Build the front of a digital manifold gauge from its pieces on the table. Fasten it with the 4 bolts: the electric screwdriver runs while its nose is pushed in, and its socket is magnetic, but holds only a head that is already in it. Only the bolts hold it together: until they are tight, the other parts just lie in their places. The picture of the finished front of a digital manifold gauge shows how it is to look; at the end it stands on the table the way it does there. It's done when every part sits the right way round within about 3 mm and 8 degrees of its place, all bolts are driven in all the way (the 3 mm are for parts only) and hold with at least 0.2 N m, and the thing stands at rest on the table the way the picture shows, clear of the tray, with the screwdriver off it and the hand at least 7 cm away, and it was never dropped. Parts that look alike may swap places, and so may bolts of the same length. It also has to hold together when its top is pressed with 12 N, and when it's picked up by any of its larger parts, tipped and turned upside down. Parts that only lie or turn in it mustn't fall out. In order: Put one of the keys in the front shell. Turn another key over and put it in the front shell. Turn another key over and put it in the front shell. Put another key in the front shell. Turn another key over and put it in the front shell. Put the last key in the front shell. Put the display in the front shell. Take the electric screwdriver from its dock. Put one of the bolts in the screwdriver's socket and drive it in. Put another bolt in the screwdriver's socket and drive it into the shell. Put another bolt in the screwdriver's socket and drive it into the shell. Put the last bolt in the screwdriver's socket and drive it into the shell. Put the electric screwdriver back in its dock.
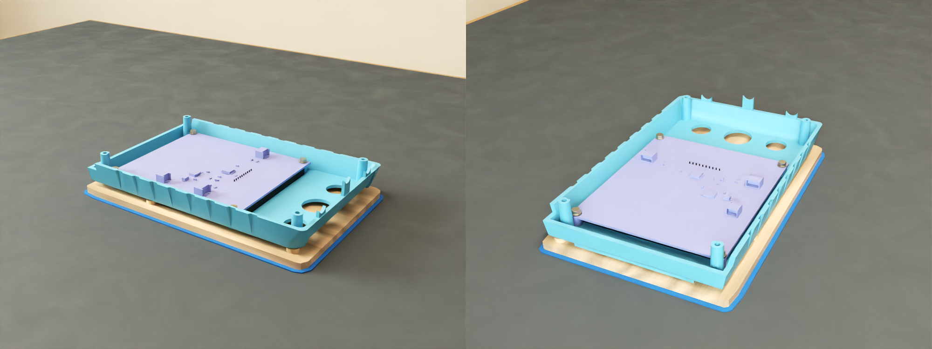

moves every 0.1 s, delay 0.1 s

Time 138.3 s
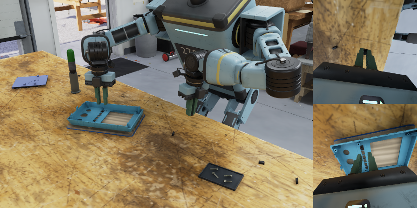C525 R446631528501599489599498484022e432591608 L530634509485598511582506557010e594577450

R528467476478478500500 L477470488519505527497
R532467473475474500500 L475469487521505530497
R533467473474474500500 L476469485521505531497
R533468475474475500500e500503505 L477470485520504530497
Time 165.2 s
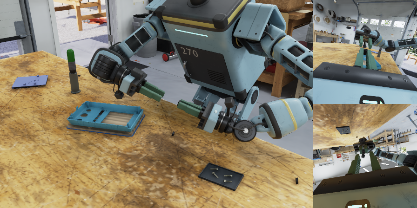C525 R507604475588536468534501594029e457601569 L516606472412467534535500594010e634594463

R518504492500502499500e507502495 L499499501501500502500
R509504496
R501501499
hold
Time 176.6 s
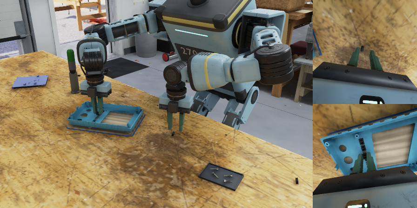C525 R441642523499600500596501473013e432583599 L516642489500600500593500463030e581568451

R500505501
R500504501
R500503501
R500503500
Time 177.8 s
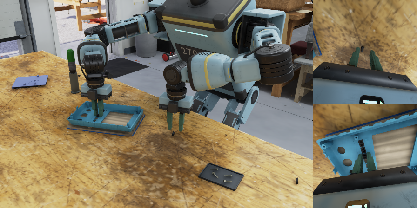C525 R441645523499600500596501473013e432584600 L516642489500600500593500462030e581568451

hold
hold
hold
hold
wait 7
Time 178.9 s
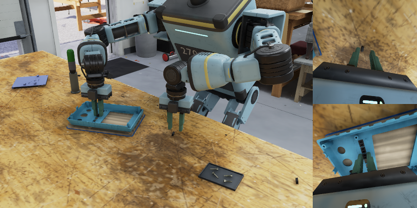C525 R441645523499600500596501473013e432584600 L516642489500600500593500462030e581568451

hold
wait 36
L500502500500498500500
L500504500500495500500
L500506500500495500500
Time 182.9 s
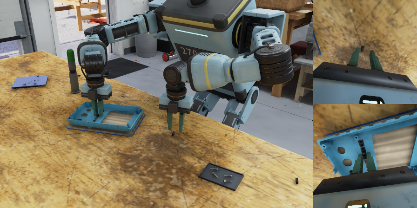C525 R441645523499600500596501473013e432584600 L516643489500600500594500466030e581569451

L500507499500495500500
L501507499
L502506499
L504504499
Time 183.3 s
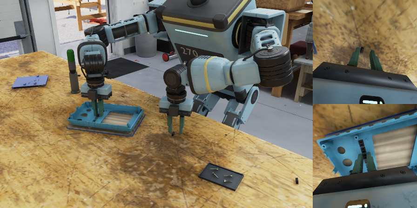C525 R441645523499600500596501473013e432584600 L517646489500600500595500470030e581570451

L504501498
L503498499
L501496500500500500503
L496496501
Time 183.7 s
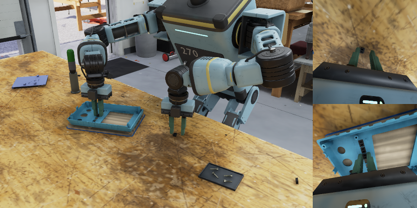C525 R441645523499600500596501473013e432584600 L518646488500600500595500470032e582570451

L493496502500500500496
L494498502
hold
L500500500
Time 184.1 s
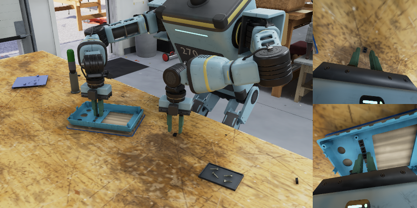C525 R441645523499600500596501473013e432584600 L516645489500600500595500470028e580570452

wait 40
L500501498500501500495
L499503496500503500500
L499506495500504500496
L499508497
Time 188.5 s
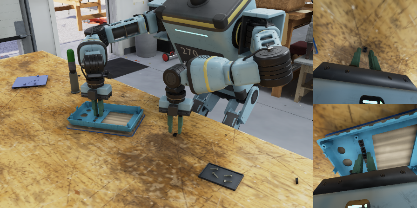C525 R441645523499600500596501473013e432584600 L516646488500600500594500467020e580570452

L499507499500501500500
hold
hold
L500500500500500500480
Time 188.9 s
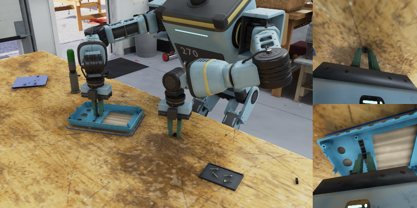C525 R441645523499600500596501473013e432584600 L515648487500600500594500466020e580571452

hold
hold
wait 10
R500500500500500500515
R500500500500500500505
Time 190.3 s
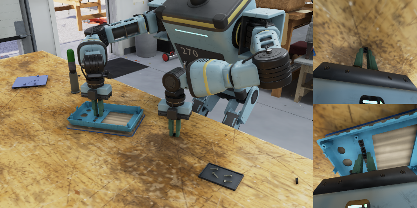C525 R441645523499600500596501473013e432584600 L515648487500600500594500466012e580571452

hold
hold
L500499500
R500494500 L500491500
R500486500 L500480500
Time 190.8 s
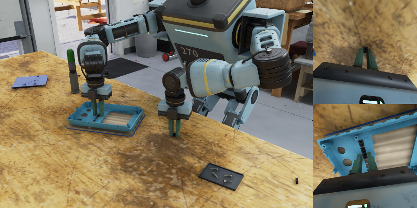C525 R441644523499600500596501473018e432584600 L515646487500600500594500466012e580571452

R500479500 L500470500
R500478500 L500465500e503479500
R500480500 L500468500
R500485500 L500475500
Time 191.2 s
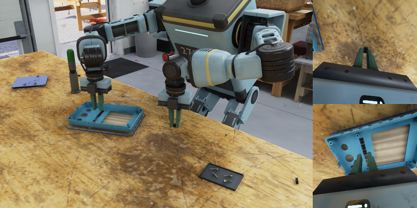C525 R441636523499600500596501473018e431579600 L515634487500600500594500465012e582563451

R500493501 L500487500
R500496500
L500499500
hold
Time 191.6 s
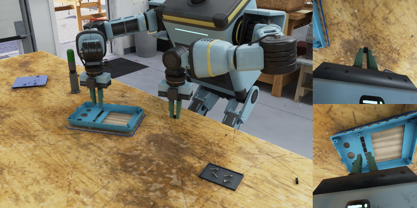C525 R441633523499600500596501473018e431578600 L515629487500600500594500465012e582562451

hold
hold
B501496500
B504489500
B507482500
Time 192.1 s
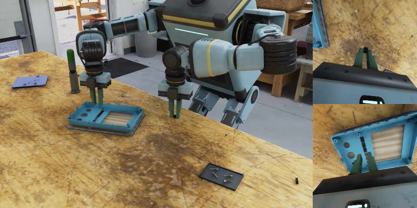C525 R440633524499600500596501473018e429578601 L514629488500600500594500466012e581562452

B509477500
B510472500
B511468500
B512466500
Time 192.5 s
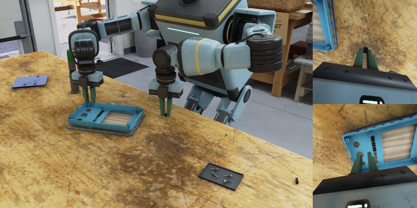C525 R430633529499600500596501473018e418578606 L504629493500600500594500465012e569562458

B512466500
B512467500
B511470500
B509474500
